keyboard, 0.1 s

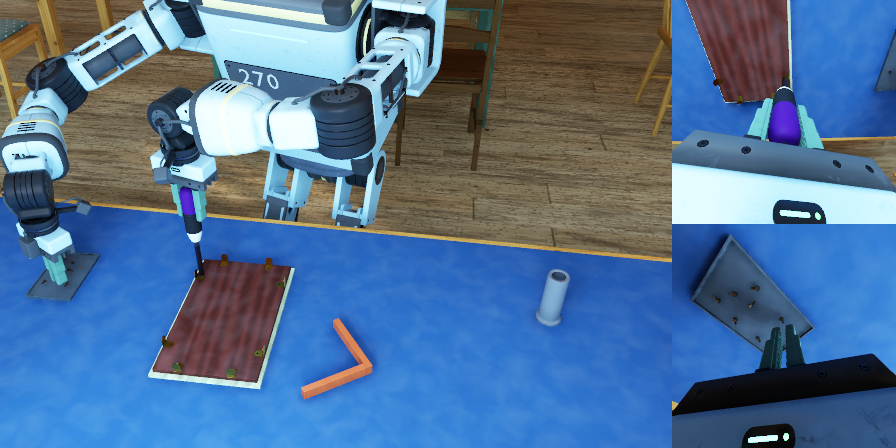R -564 842 987, 0 100 -1, 80 -1 -60, 7. L -277 695 1005, 0 100 2, -91 0 41, 32. Base. Camera 878, 0 59 81, 100 0 0

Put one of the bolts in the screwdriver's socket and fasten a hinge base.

L> d1 w1 x32
